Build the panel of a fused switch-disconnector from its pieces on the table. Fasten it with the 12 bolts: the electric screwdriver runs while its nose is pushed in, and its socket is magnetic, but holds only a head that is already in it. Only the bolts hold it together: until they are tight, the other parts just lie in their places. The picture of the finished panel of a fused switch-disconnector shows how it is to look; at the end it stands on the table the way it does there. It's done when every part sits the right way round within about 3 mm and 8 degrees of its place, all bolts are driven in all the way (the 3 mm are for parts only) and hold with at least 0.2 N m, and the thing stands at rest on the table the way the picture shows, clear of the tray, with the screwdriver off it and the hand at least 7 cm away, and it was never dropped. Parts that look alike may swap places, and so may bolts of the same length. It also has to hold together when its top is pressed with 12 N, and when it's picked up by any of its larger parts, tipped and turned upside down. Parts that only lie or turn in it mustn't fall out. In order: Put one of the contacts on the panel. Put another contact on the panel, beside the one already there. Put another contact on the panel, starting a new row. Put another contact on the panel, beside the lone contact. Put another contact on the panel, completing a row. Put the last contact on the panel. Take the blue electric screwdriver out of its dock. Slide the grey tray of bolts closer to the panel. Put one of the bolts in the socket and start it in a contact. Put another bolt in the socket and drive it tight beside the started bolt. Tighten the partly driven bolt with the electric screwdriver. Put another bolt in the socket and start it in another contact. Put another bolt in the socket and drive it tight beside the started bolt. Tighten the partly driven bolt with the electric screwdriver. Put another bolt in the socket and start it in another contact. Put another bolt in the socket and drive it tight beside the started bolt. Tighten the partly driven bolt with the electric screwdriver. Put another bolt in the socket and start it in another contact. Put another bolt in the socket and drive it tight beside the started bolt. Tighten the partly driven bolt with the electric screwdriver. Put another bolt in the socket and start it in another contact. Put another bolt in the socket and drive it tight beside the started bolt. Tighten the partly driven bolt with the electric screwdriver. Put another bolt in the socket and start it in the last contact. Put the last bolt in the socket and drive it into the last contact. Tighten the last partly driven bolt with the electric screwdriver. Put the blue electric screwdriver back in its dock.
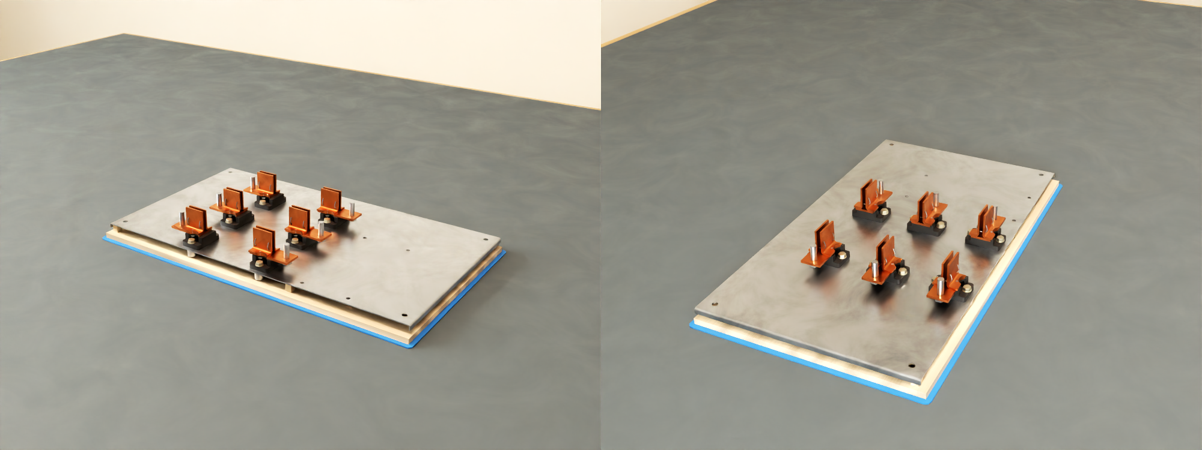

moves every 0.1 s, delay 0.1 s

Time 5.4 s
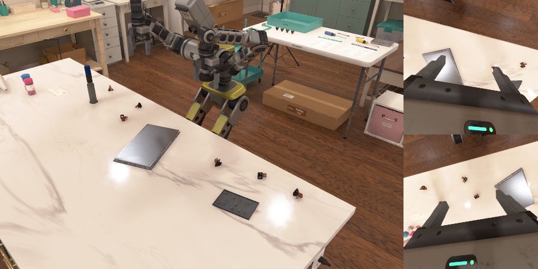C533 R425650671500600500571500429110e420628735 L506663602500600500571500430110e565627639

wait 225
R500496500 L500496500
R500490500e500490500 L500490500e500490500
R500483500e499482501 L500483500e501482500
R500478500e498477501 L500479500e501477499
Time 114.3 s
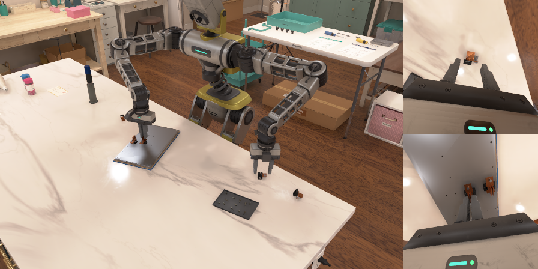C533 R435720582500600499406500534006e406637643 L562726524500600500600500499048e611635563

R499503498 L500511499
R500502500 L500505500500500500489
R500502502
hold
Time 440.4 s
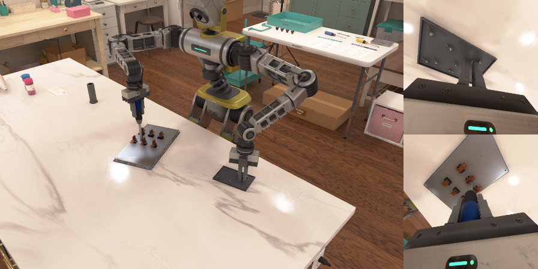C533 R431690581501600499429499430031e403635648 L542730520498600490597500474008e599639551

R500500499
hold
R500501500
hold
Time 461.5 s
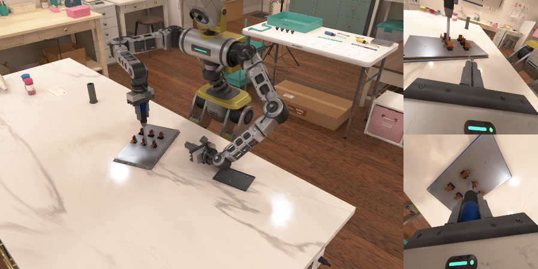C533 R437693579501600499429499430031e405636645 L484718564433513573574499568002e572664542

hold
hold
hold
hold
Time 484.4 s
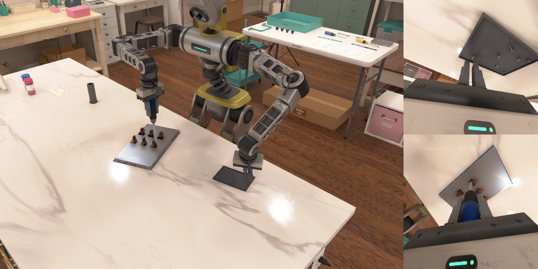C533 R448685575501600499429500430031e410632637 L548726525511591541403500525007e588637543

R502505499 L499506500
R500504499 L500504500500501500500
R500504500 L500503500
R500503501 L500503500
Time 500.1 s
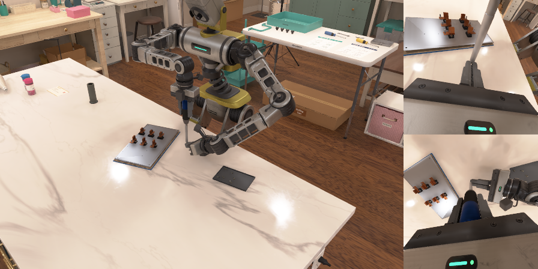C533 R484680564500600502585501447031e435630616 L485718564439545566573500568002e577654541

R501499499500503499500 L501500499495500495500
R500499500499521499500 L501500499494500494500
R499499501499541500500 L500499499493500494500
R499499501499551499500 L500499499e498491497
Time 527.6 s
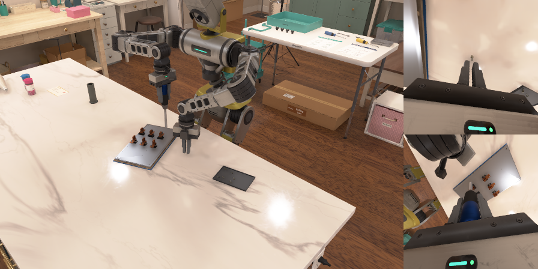C533 R460674586500600499429499430031e410627638 L484728563498600490597500476008e537636535

L501502500500479500500
L502504500500477500500
L502505500
L501505500500497500500
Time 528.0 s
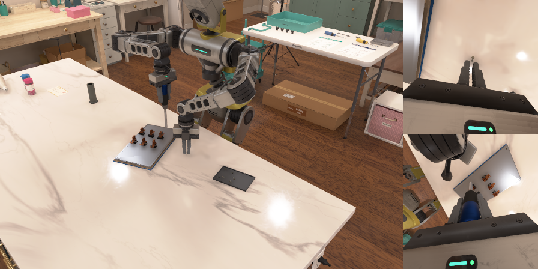C533 R460674586500600499429499430031e410627638 L484729563500600490600500498008e537638535

L500504499
L500503500
L501502500
hold
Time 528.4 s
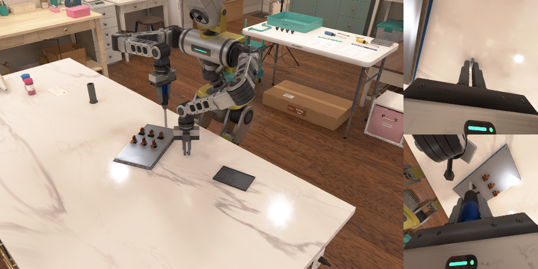C533 R460674586500600499429499430031e410627638 L484731563500600490600500501008e537639535

L501501500
L500501501
L499501501
L499501500500500500503
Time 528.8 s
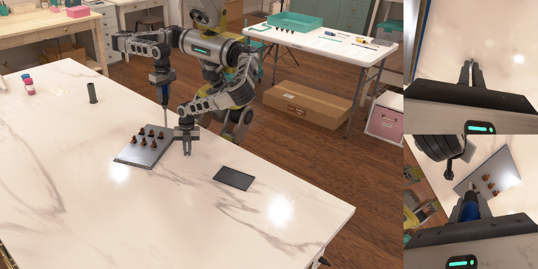C533 R460674586500600499429499430031e410627638 L485731563500600490600500501008e537640535

L499501500500500500503
L500501500500500500489
hold
L500501500
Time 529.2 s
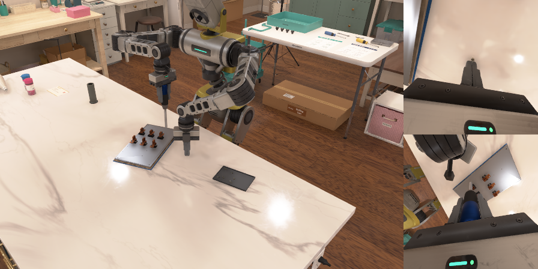C533 R460674586500600499429499430031e410627638 L484731563500600490600500501000e536640535

hold
hold
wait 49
L500500500
L500494500
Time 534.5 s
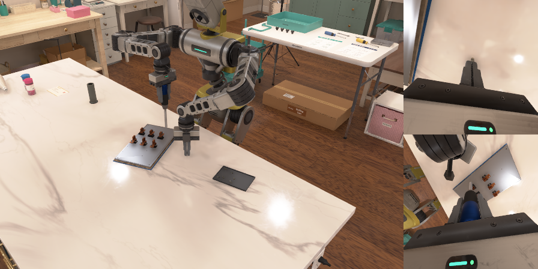C533 R460674586500600499429499430031e410627638 L484731563500600490600500501001e536640535

L501487500502499501500
L502484500512495505500
R501499499500498500500 L502486502523491508500
R503499496500491500500 L503491502531488511500
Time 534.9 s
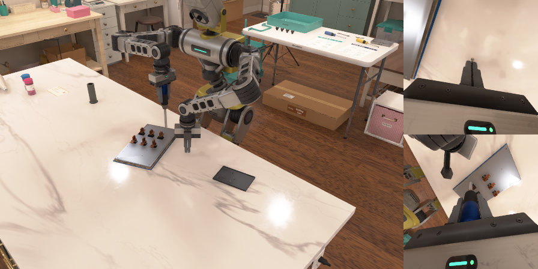C533 R460674586501600499429499429031e410627638 L485726563496600502600504506001e542638534

R506499492500483500500 L502495502534487513500
R511499487500474500500 L501496501535486514500
R515499484500467500500 L501495501535486514500
R517498483500463500500 L501494500536486514500
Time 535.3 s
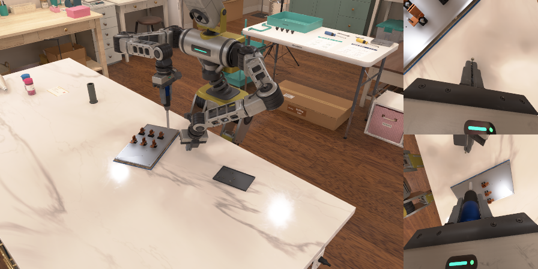C533 R464674582501600499454500411031e412627634 L486724564473585546594514531001e563644535

R517497483500461500500 L500492500536486514500
R517497482500461500500 L500491498536486514500
R517498481500461500500 L501490496535486513500
R516498481500461500500 L500490496531487512500
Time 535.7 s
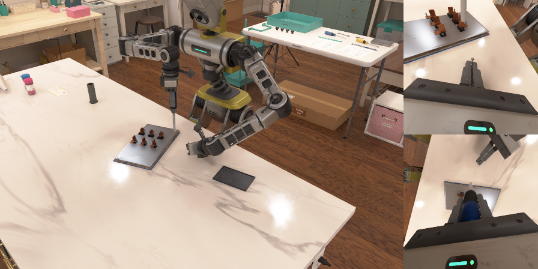C533 R471673574501600500509500400031e420628627 L486720563446544572582510556001e574655539

R516497482500461500500 L497492499526489511500
R516498483500461500500 L494495504516494507500e495514504
R517500484500461499500 L492497507507498503500
R515503485500465499500 L494498505
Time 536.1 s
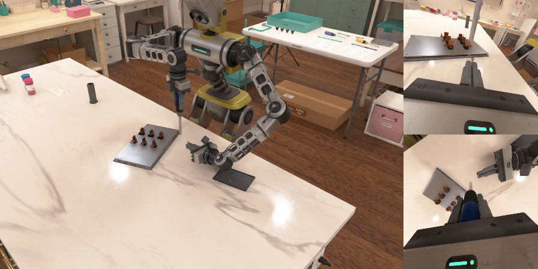C533 R479673566501600501562501422031e429628620 L485717563433513573573500568001e575664543

R511506487499472500500 L498500503
R506508493499484500500
R502509499
R500506501
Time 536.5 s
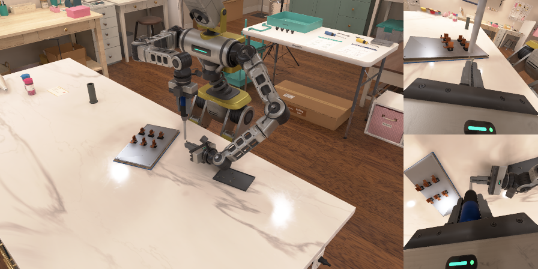C533 R483676562501600501585500447031e435629616 L484717564433512573573500568001e574665543

R500501500500500500500
R500499500
hold
hold
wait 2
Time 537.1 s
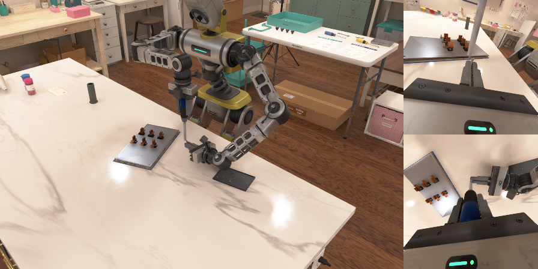C533 R483677562501600501585500447031e435630616 L484717564433513573573500568001e574665543

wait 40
L500500500501500500500
R501499503 L500500500502500502500
R502499505 L499500501504500504500
R502500505 L499500501505500505500
R501501503 L500500501505500504500
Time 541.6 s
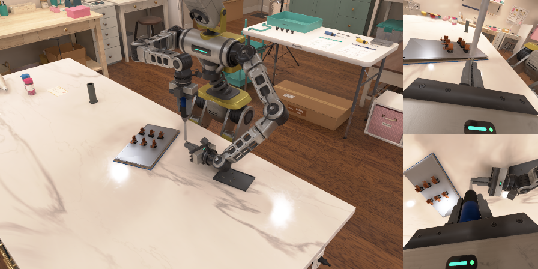C533 R483677564501600501585500447031e435630616 L484717565432507573574500568001e573666543

R501502502
R501502501 L500500500501500501500
hold
R500501500
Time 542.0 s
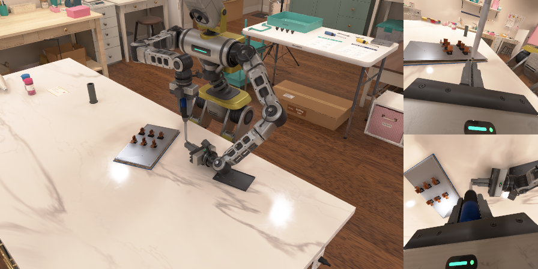C533 R484678564501600501585500447031e434631616 L484717565432502574574500568001e572669544

R501501499
R502501499
R502501498
R502501498
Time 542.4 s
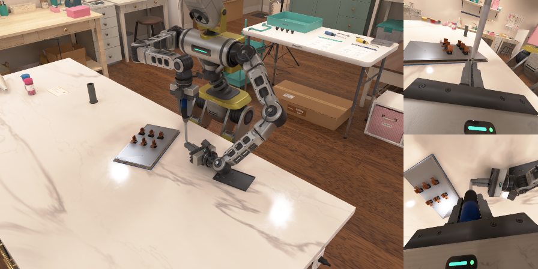C533 R484679564501600501585500447031e435631616 L484718565432502574574500568001e572669544

R501501499 L500499500498500498500
R500501500500504500500 L501499499495499495500
R500500501500522500500 L501499499493500494500
R499500501500542500500 L501499499494500494500
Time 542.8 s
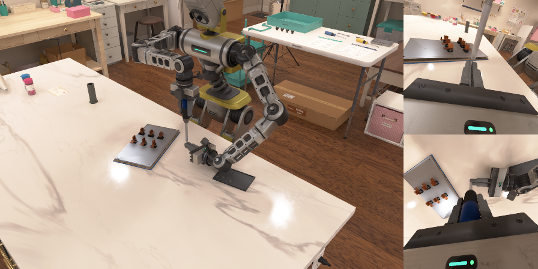C533 R484679564501600501581500442031e435631616 L484718564432510573573500568001e573667544

R499501501500552500500
R499501502500554500500 L500499499499500499500
R500500501501554500500
R500499501501554500500
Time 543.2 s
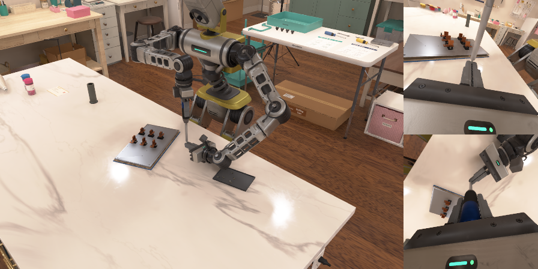C533 R484679564501600500519499402031e434630617 L484717564433516572573500568001e574664543

R501500501500554500500
R501500501500554500500
R501500500500554499500
R501500500500550499500
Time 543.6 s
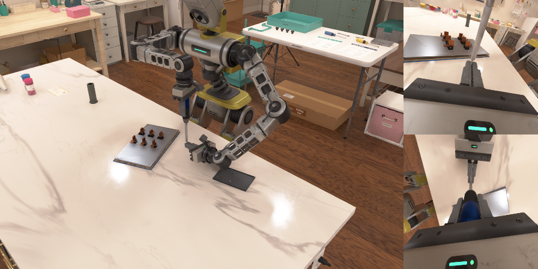C533 R484679564501600499443499418031e434629617 L484717564433516572573500568001e574664543

R500500501
R500500501500503499500
R500501501501491500500
R501501500501489500500
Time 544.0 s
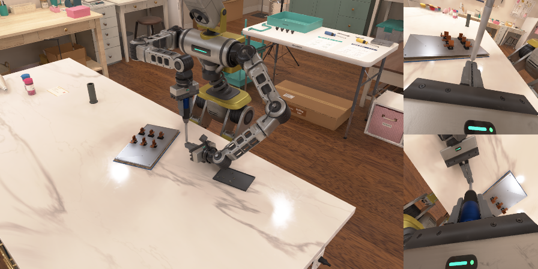C533 R484679564501600498421499439031e433629617 L484717564433516572573500568001e574664543

R501501500501491500500
R501501501500494499500 L500499500
R501501501500497499500
hold
